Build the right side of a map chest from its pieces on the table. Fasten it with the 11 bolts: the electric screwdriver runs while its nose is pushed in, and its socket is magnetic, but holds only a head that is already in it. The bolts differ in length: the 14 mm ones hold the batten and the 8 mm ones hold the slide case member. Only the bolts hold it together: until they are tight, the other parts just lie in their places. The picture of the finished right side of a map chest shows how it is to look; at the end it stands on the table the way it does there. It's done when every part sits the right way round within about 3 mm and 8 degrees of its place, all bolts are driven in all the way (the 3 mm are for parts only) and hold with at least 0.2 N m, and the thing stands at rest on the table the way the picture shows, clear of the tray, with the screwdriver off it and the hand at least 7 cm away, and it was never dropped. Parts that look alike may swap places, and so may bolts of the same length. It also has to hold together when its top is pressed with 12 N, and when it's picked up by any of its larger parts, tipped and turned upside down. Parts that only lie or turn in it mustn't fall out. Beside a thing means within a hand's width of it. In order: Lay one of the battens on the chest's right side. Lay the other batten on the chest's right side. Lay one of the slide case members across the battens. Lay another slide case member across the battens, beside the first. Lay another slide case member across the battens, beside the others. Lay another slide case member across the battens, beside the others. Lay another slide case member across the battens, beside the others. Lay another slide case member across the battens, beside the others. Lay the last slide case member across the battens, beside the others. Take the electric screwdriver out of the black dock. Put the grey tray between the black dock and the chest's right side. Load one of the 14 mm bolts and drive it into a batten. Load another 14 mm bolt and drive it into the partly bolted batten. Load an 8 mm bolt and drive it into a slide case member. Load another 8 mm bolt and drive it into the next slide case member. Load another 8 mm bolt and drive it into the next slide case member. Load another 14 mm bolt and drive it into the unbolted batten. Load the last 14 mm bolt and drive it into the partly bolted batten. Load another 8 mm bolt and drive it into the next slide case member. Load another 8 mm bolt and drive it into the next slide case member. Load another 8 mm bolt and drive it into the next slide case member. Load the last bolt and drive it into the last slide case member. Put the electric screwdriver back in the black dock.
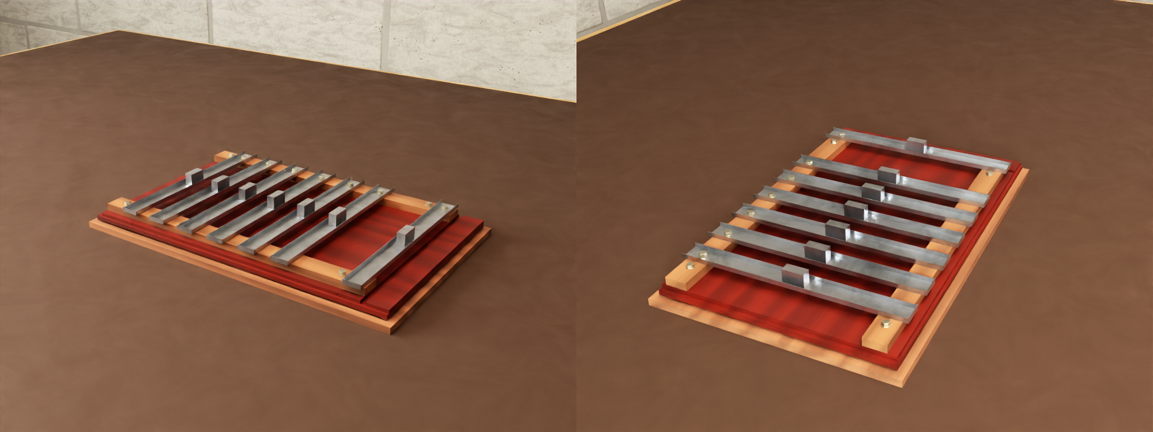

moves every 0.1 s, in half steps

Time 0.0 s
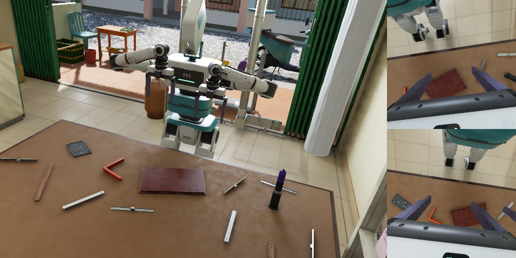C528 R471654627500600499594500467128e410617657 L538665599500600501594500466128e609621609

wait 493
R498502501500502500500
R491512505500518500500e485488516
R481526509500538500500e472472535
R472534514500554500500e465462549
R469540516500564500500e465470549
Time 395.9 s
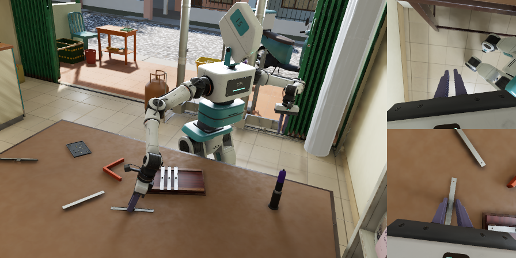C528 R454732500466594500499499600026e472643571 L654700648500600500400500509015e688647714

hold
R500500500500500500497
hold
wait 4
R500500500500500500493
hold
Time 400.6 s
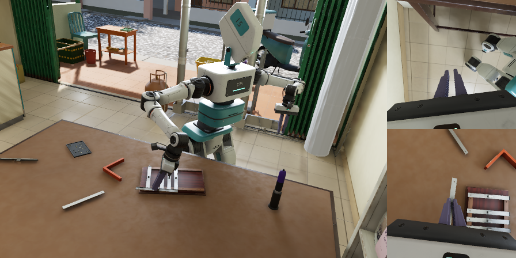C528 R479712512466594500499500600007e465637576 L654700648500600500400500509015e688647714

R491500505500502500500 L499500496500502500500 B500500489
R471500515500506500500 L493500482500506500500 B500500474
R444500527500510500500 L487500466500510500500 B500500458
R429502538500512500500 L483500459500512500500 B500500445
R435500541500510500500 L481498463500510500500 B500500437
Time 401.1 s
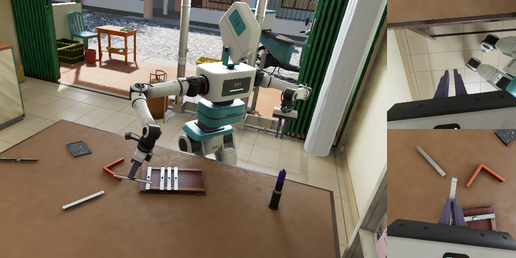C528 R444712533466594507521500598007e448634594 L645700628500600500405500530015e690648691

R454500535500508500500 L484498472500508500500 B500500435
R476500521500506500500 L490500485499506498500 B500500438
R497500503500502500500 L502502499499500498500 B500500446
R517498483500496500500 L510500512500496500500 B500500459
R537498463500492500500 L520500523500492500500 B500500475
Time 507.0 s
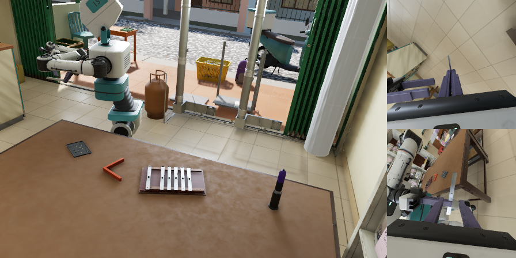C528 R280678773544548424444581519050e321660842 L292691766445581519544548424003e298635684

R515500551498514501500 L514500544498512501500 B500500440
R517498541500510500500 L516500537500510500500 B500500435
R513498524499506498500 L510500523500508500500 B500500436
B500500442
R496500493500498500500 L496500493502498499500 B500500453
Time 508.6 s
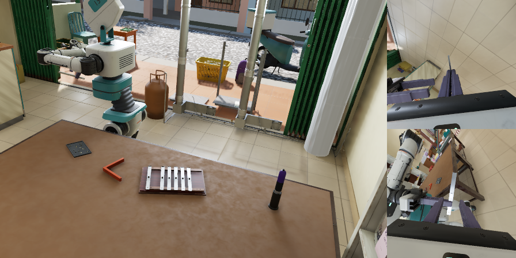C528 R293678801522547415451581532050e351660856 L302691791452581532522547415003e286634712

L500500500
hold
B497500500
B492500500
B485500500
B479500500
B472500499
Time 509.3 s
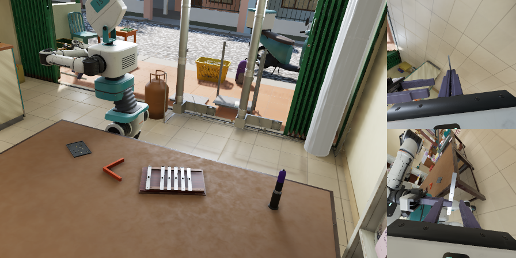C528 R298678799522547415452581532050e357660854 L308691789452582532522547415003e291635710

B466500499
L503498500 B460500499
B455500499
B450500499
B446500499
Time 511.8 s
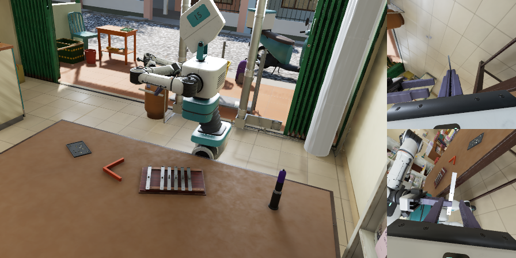C528 R447678748520547414452581533050e507660801 L457691737452581533520547414003e438634659

R497500500 B478500500
B485500500
B492500500
hold
R497502497 L496500498 B500500504
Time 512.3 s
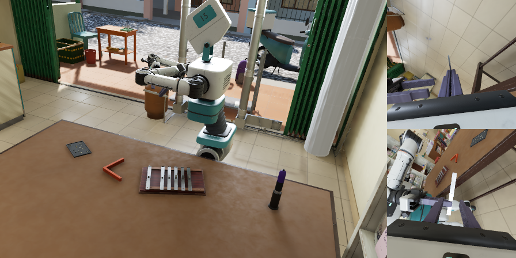C528 R454678745520547414452581533050e513660799 L463691735452581533520547414003e445634657

R496502493500498500500 L495500494500498500500 B500500511
R493500485500496500500 L494500487500496500500 B500500518
R489498481500494500500 L491500481500494500500 B500500524
R487500479500494500500 L490500482500494500500 B499500530
R489500478500494500500 L490500482500494500500 B499500536
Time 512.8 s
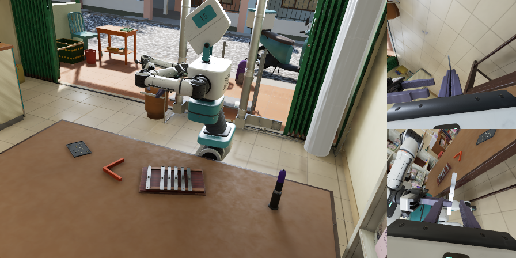C528 R447678734530547417449581528050e501659792 L457691725449581528530547417003e446634646

R490500479500494500500 L493500482500494500500 B500500542
R490500479500494500500 L494500481500494500500 B500500548
R491502481 L494500481500494500500 B500500553
R494500481501496502500 L496500483500496500500 B500500557
R497500481501496502500 L495500485500496500500 B500500562
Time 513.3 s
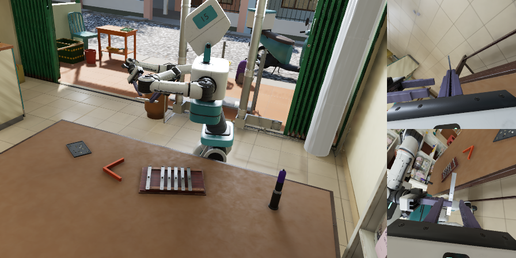C528 R437678708548547426444581515050e477658774 L450691701444581515549547427003e454635624

R497500481500496500500 L497500484500496500500 B500500567
R498500483500496500500 L500500484500496500500 B500500570
R498500486500496500500 L499500487498496501500 B500500573
R499500487 L499500490497496500500 B500500576
R499500487500498500500 L501498489 B500500579
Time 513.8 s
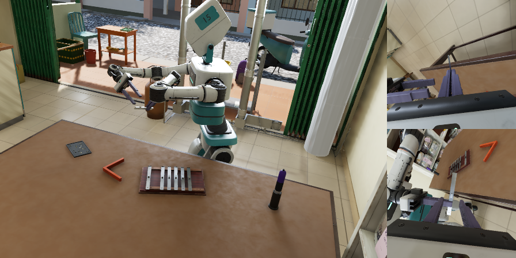C528 R435678672569547445442581497050e453656745 L449691670442581497569547445003e474634598

R501500489501498502500 L502498490500498500500 B500500581
R502500490501498502500 L502500493 B500500582
R500500494 L500500494500498500500 B500500583
R502500496500498500500 L502500496 B500500584
L503500497500498500500 B500500584
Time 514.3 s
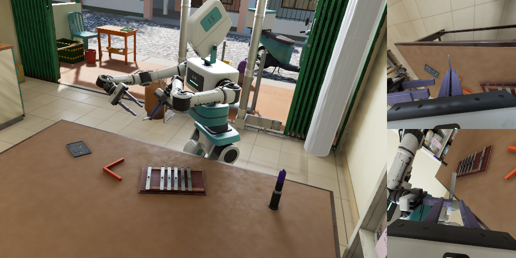C528 R442678638582547468445581480050e438655708 L457691640446581480582547468003e505634577

L502500499 B500500583
B500500582
R498500501 L498500501 B500500581
R497500503500502500500 L498500504 B500500579
R497500505 L497500505500502500500 B500500576
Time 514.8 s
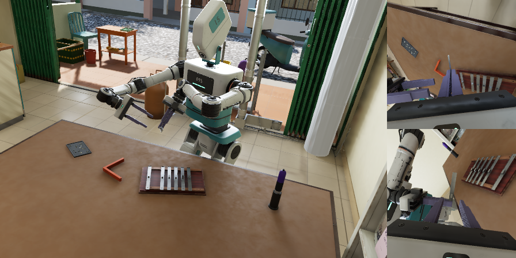C528 R464678604588547498456581462050e435655672 L476691610456581462588547498003e539634568

R494500508500504500500 L494500505 B500500573
R492500507 L494500505500502500500 B500500569
R491500508500504500500 L492500507500504500500 B500500566
R489498509 L491500508500504500500 B500500562
R489498509499504498500 L488498508500504500500 B500500557
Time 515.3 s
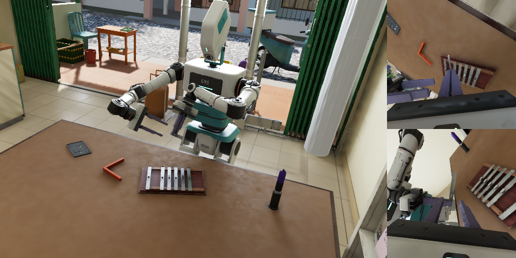C528 R485678586586547519466581453050e439656646 L495691595466582453586547519003e567634570

R487500509499504498500 L488498508500504500500 B500500552
R484500509500504500500 L487500509500504500500 B500500547
R484500509500506500500 L485500507500504500500 B500500541
R484500509500506500500 L485500507500504500500 B500500535
R481500511500506500500 L484500509500506500500 B500500529
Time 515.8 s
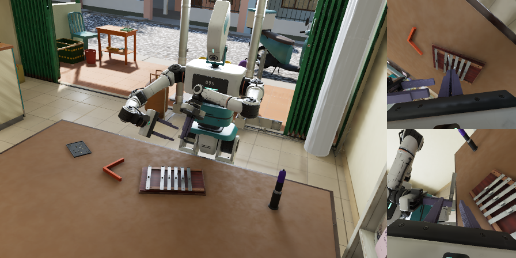C528 R498678578583547530472581449050e441658632 L507691588473582449583547530003e584634575

R481500511 L481500509500506500500 B500500523
R479500510500504500500 L482500507500506500500 B500500517
R481500509500506500500 L482500507498506501500 B500500510
R479500510500506500500 L481500509498506501500 B500500504
R479500510500506500500 L482500510500504500500
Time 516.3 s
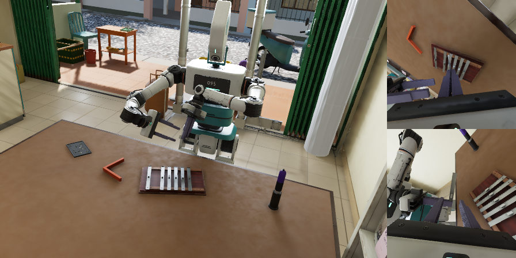C528 R498678577583547530472581449050e439660631 L507691588472581449583547530003e586634578

R484500509 L487500506500504500500
R491500505500502500500 L493498504
R496500501 L497498503500502500500
L498500501
hold
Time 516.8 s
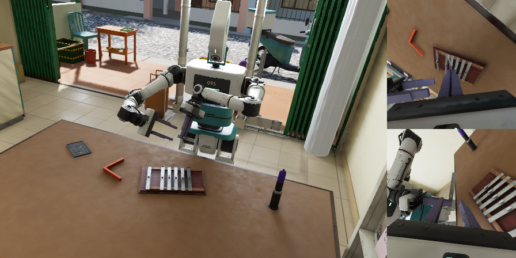C528 R495678579583547528471581449050e437660633 L505691589471581450584547528003e585634578

hold
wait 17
R501500502500500500492
R511506504
R524514506
R536520511500500500492
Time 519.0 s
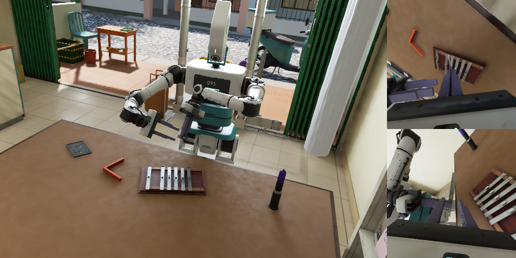C528 R499680580583547528471581449035e437661634 L505691589471581450584547528003e585634578

R543524516
R539522514500500500492
R530518511
R525514507499500498492
R522510507
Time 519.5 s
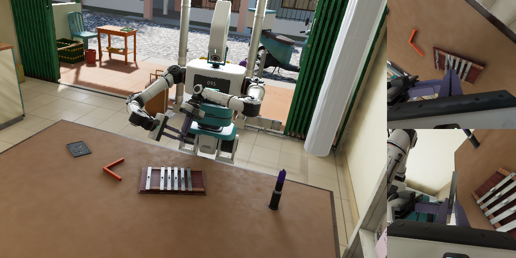C528 R508685583583547528471581449019e437666636 L505691589471581450584547528003e585634578

R514506504500500500496
hold
hold
R500500500500500500494
hold
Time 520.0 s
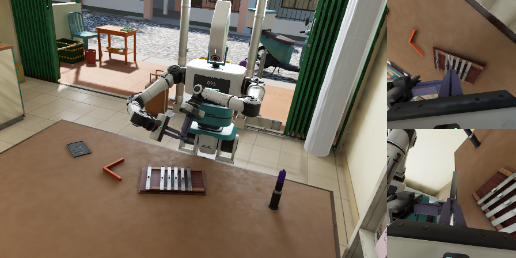C528 R509685583583547528471581449008e438667636 L505691589471581450584547528003e585634578

R499500498500500500497
hold
R500500500500500500497
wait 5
L500500500500500500518
hold
hold
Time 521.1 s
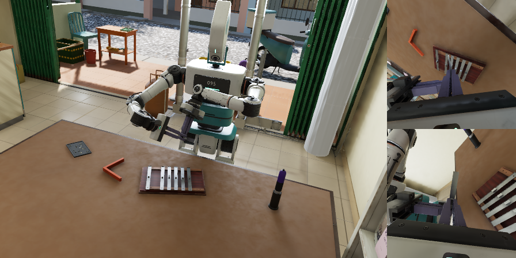C528 R509685583583547528471581449007e438667636 L505691589471581450584547528003e585634578

hold
L500498500
L502492506
L505484512
L507476515
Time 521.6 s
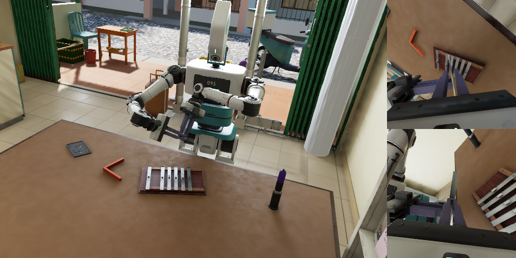C528 R509686583583547528471581449007e438667636 L506689591471581450584547528021e584633578

L512474516
L508482512
hold
hold
hold
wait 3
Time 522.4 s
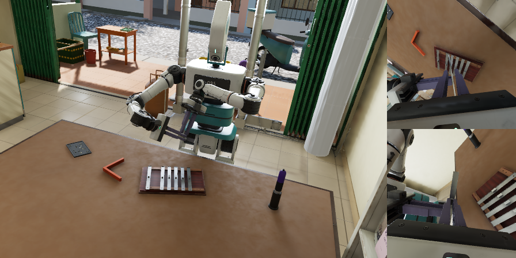C528 R509685583583547528471581449007e438667636 L507685593471581450584547528021e584631578

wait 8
L501498502
R493496498 L504486507
R485492495 L510474515e498470501
R481490490496498501500e499488493 L520468520504496502500e507446505
R481492485489494502500 L530468519508490503500e520436504
